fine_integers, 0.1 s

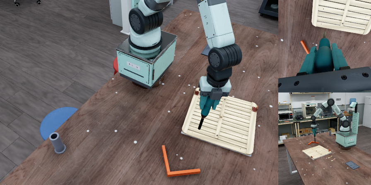R 401 -239 249, -1 -1 -100, 86 50 -1, 34. Camera 485 -836 903, -37 57 -73, 84 54 0
40091,-23850,24859,-15640,-27189,136,3412

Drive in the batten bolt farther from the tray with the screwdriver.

44159,-20757,23359,-15654,-27206,51,0
